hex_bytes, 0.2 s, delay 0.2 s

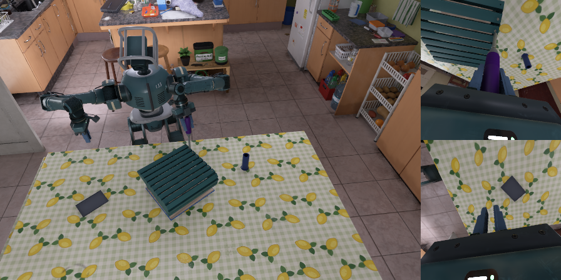R -623 932 982, 0 100 0, 15 0 -99, 14. L -128 933 1062, 22 93 -30, 81 0 59, 31. Base. Camera 1283, -1 70 72, 100 2 0

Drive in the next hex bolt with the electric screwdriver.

800800800800800800DFC82D7F7800800800800FE3800800800
